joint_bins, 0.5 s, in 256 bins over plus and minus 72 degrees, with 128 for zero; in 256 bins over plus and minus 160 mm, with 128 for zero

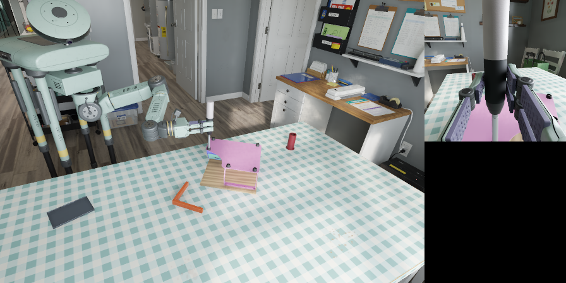R joints -55 105 96 115 -11 -103 79, 846 156 254, 71 70 6, 70 -71 0, 30. Torso joints 556. Base. Camera 1407 -671 777, -46 72 -52, 83 56 3

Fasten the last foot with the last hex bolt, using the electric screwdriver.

128 128 128 128 128 128 128 0 128 128 128 128
